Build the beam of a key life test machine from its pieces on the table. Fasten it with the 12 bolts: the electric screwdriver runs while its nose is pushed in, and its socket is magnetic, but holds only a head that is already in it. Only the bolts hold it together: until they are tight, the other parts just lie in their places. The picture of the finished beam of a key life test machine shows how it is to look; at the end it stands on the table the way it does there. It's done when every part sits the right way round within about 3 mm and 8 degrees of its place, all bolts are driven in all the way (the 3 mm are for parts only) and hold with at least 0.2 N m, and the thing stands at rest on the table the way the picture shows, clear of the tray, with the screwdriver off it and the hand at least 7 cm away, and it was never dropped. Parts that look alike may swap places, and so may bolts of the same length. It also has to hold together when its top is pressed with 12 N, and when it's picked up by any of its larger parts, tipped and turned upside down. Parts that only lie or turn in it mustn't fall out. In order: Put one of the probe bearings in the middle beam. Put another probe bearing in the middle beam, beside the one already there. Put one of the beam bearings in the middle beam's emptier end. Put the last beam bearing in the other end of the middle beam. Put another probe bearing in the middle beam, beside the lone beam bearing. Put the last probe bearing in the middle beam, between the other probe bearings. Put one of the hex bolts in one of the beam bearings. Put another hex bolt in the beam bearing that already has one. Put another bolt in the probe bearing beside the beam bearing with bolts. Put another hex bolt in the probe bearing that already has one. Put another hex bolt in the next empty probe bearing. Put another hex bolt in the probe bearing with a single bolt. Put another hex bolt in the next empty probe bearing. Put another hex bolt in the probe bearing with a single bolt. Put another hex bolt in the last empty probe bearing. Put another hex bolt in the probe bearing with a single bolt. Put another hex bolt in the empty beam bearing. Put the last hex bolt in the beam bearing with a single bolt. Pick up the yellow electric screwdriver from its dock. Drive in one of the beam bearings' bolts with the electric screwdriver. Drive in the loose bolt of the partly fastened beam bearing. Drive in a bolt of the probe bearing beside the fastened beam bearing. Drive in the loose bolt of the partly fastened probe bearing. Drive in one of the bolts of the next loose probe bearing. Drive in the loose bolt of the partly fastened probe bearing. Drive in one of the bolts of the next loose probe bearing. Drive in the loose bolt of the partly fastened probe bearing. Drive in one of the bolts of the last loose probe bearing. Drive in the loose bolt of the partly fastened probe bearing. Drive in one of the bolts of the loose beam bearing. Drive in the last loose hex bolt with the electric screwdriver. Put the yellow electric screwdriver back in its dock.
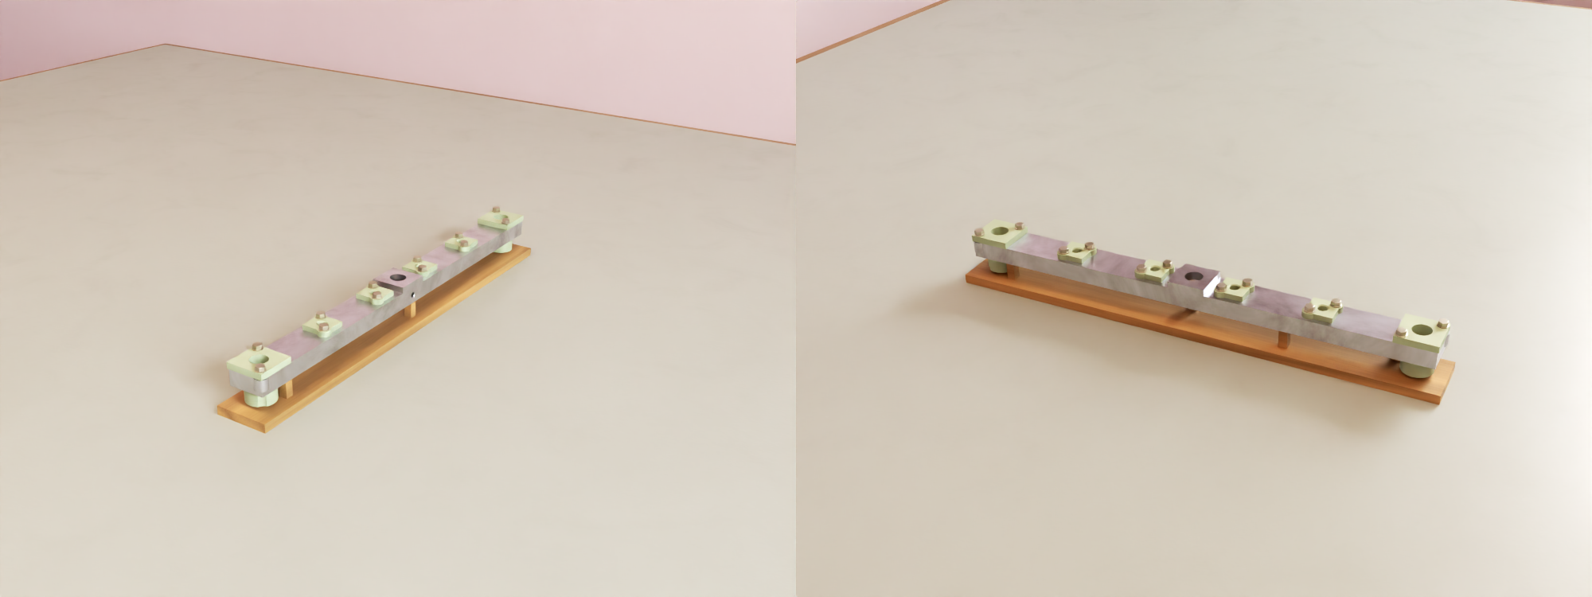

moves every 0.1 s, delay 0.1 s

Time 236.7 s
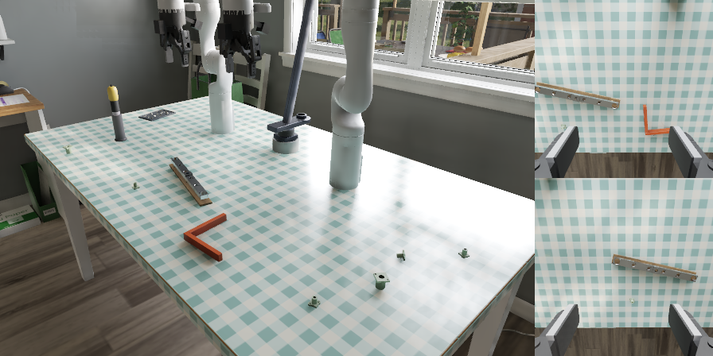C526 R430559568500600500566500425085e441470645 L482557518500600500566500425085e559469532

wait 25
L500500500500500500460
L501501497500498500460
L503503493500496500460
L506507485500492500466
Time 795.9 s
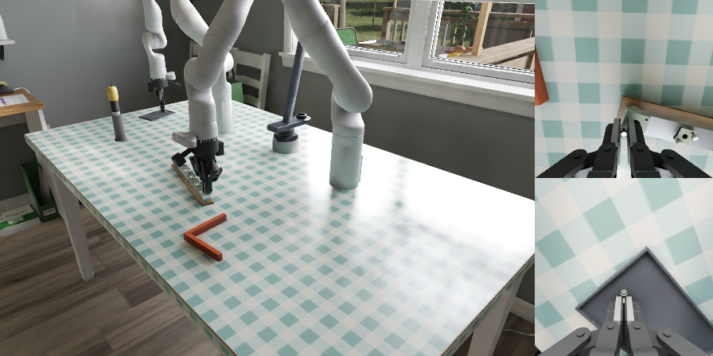C526 R373641723499600500523500403002e389494686 L457633503499600498432500574006e501488518

hold
hold
hold
hold
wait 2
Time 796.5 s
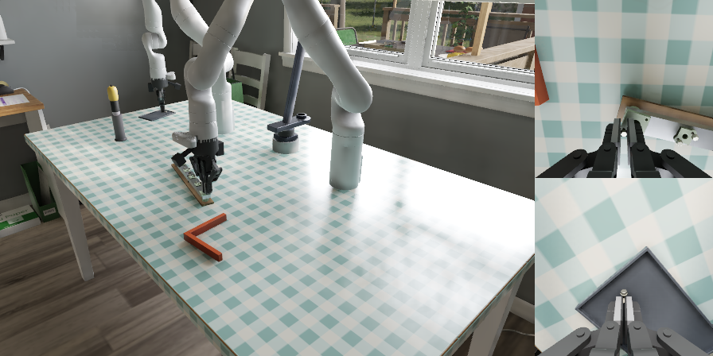C526 R373641723499600500523500403002e389494686 L457633503499600498432500574006e501488518

hold
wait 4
L501502500500500500514
L501502500500500500509
hold
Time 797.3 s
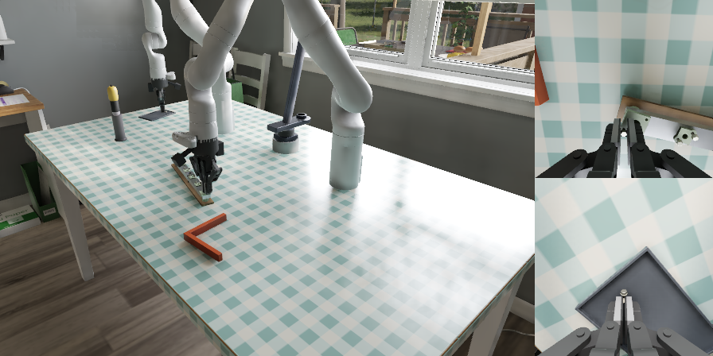C526 R373641723499600500523500403002e389494686 L457633503499600498432500574006e501488518

hold
hold
R500500499 L499497501
R500496499 L499493501
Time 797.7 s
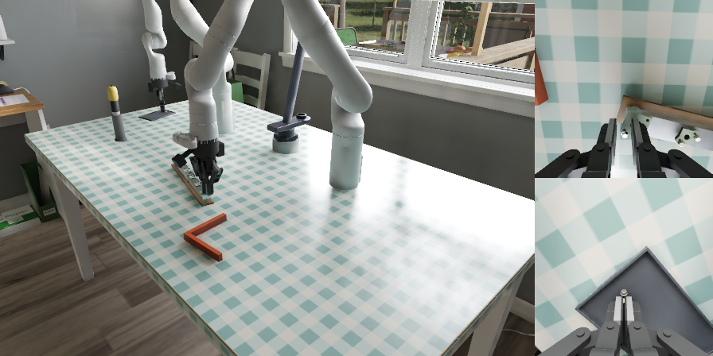C526 R373641723499600500523500403002e389494686 L458634503499600499432500574015e500488518

R500486498498501500500e510492497 L498486502500498501500
R500476497497502500500 L497479503500496503500
R500467492495503500500 L493470507500494506500
R501461486493504499500 L491465510501492508500
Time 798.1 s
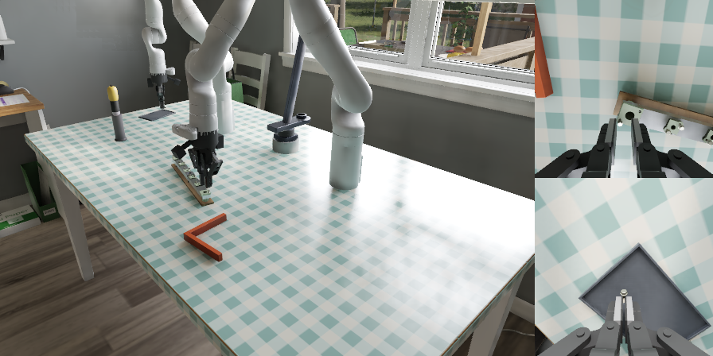C526 R373632721499600496520496402002e394489683 L456625504494600498428497570015e507483521

R499458480491504499500 L487462515502489511500
R498460474490505499500 L484461519502487513500
R498464468489505499500 L481463524503486513500
R498466464489505499500 L478467526503486513500
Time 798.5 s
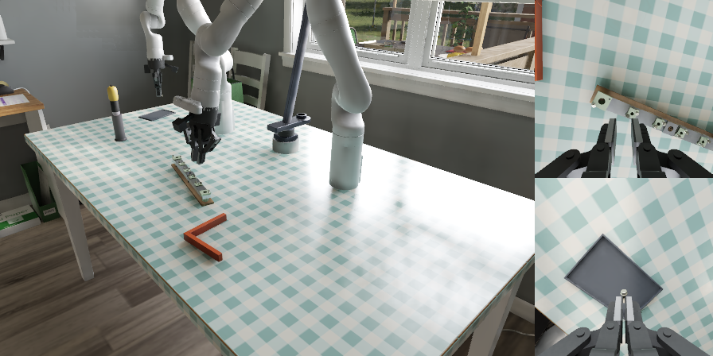C526 R373615711499599483513484402002e404482677 L449609512477597499419482556015e522476527

R499470459489505498500 L475470529504486513500
R498472455489505498500 L474470532505487514500
R498475454489505498500 L473472531505488514500
R497476455489505499500 L473475530506488513500
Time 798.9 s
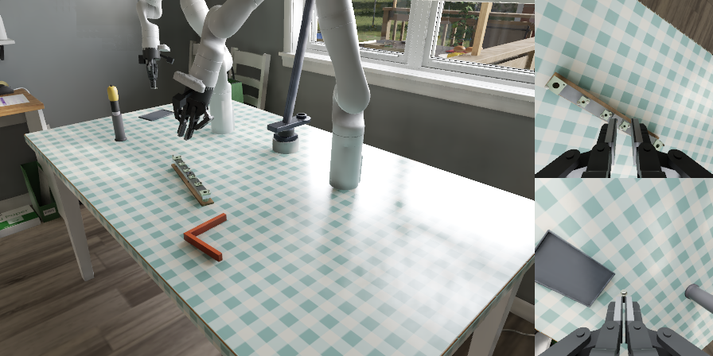C526 R372603693499595469505469405002e411477671 L438596525458591499415462537015e531472533

R498479455489504498500e515493494 L472478530506488513500
R498482455490504498500 L471479529506489513500
R499484454490504498500 L469480531507489513500
R500485451489505498500 L467480531508489514500
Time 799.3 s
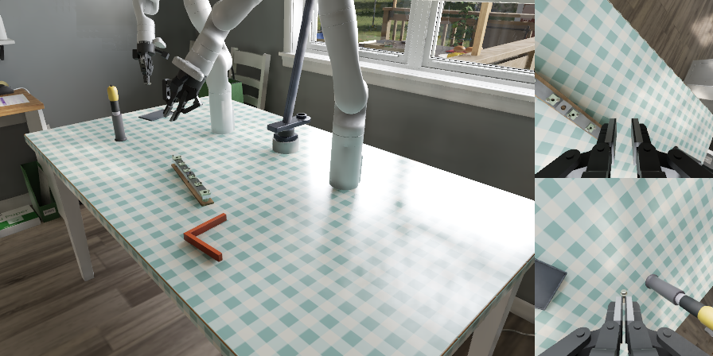C526 R371595674499590456498456410002e417475668 L426587538443582498419444518015e533472540

R500485450489505498500 L466481533509490514500
R499487451490504497500 L466483531509490514500
R498488451490504497500 L464486530510490514500
R498489450489504497500 L463488530511490515500
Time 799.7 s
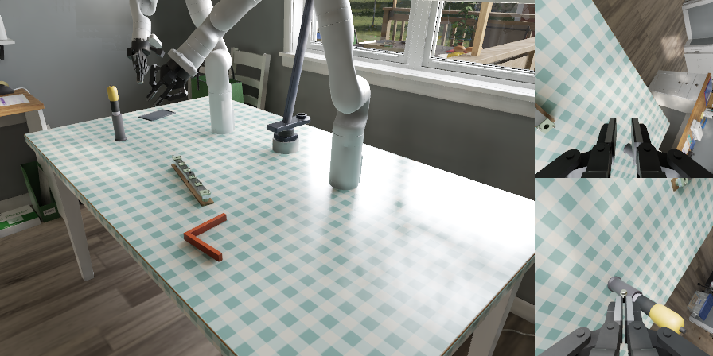C526 R371589653500583444490444418002e421473664 L411580551428569499431428497015e530474550

R498490450489505498500 L461491527511491514500
R498491449489504497500 L459494524511492514500
R499491448489504497500 L459499519511492514500
R500492448490504497500 L460503515510493513500e466520517
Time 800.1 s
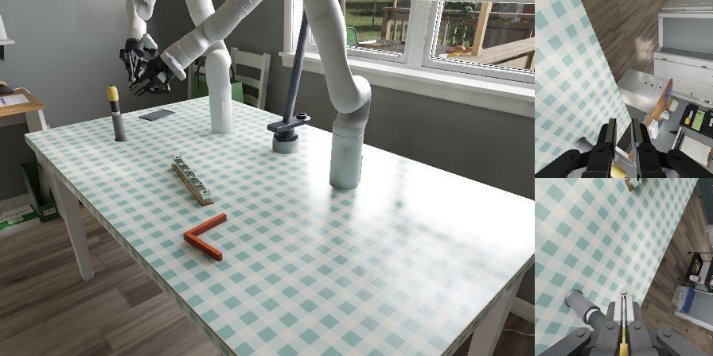C526 R370585632499573432483433428002e422473661 L393577562415553499448418476015e519480560

R500493448490504497500 L465506509508495510500
R499493448489504496500 L471507506506497507500
R498495448489504496500 L480507503504498505500
R498496448489504496500 L488506501
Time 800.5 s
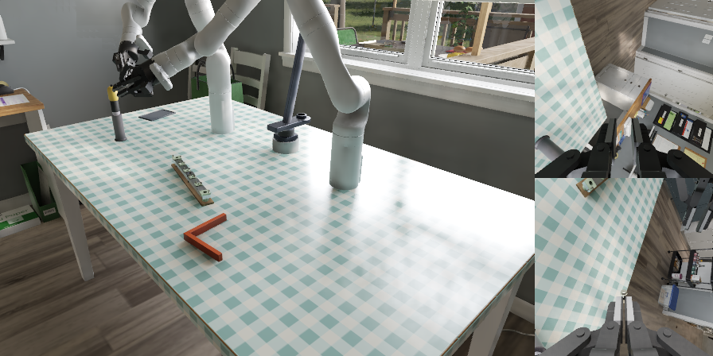C526 R370583612500564423476425438002e421473659 L382579565410544499459415466015e510486563

R498497448490504496500 L494503500
R497499449490503497500
R498501450490503497500
R499503451489503496500
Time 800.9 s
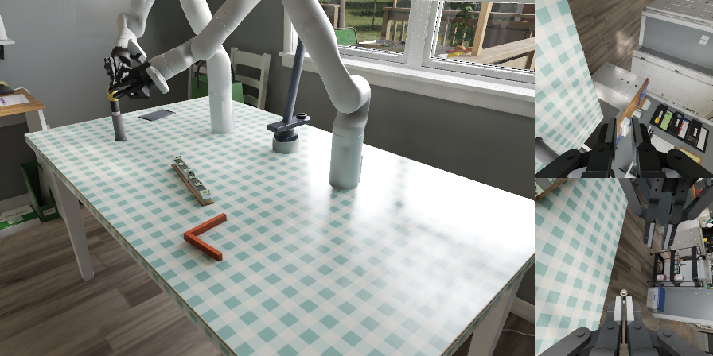C526 R369582588500551414468418452002e413476653 L379580565410543499460415465015e506488564

R499503456490503496500
R499504463492503497500
R499503473495502498500
R499503481496501498500
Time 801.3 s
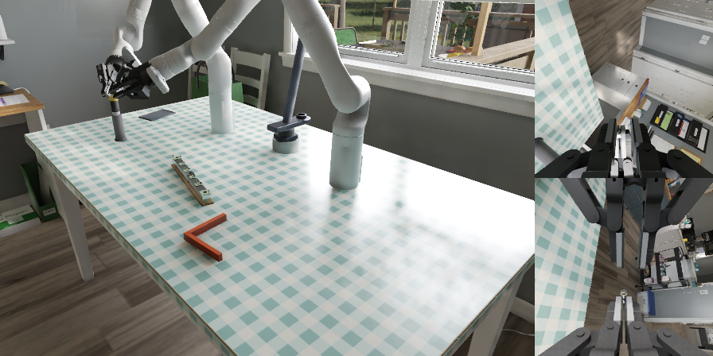C526 R369583571499541409462415462002e404480648 L380580565410543499460415466015e506488564

R498502490
R499502496499501500500
R500501500
hold
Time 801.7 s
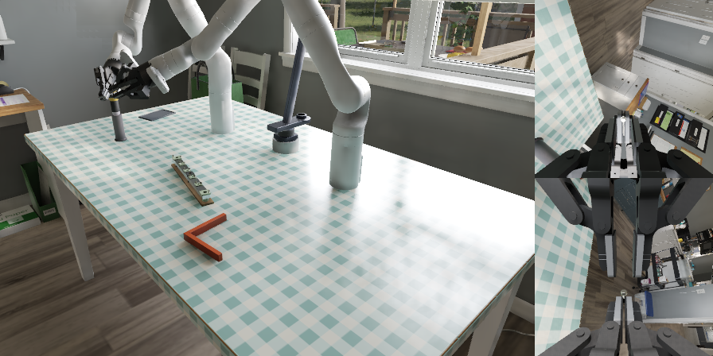C526 R369584569499539408461415465002e402481647 L380580565410543499460415466015e506488564

hold
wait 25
L500501500
L498502500501500500500
L496503499501500501500
